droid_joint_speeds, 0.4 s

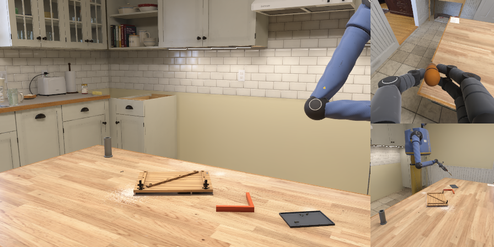R joints 24 24 -91 120 72 -63 93, 553 85 171, 74 24 -63, 30 -95 -1, 18, tips 0 -25 175, 15 18 177, -15 12 176. Torso joints 936. Base. Camera 1951 -83 523, -82 -54 -19, -55 83 0

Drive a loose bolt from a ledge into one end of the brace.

[-0.48, 0.07, 0.61, 0.16, 0.06, 0.09, -0.40, 0.98, 0.000, 0.000, 0.000, 0.000, 0.000, 0.000, 0.000, 0.000, 0.000, 0.000, 0.000, 0.000, 0.000]
